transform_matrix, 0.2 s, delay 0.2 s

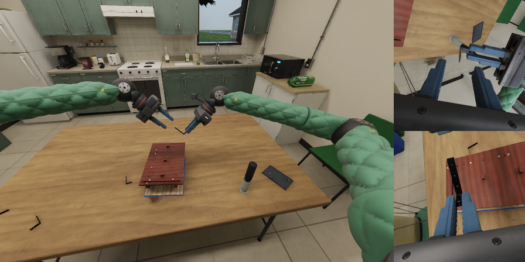R 674 -58 1104, -13 71 -69, 98 0 -18, 9. L 681 33 1151, -12 -71 -70, 13 -71 69, 39. Base. Camera 151 -14 1487, 79 -13 -60, -16 -99 0
right matrix: 0.123 0.984 -0.128 0.674 0.706 0.004 0.709 -0.058 0.698 -0.177 -0.694 1.104; gripper: 0.009
left matrix: 0.985 0.128 -0.118 0.681 0.008 -0.709 -0.705 0.033 -0.174 0.694 -0.699 1.151; gripper: 0.039
base: 0.000 0.000 0.000

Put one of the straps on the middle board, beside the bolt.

right matrix: 0.123 0.984 -0.128 0.673 0.706 0.004 0.708 -0.058 0.698 -0.177 -0.694 1.104; gripper: 0.000
left matrix: 0.985 0.128 -0.119 0.681 0.008 -0.709 -0.705 0.028 -0.175 0.693 -0.699 1.146; gripper: 0.031
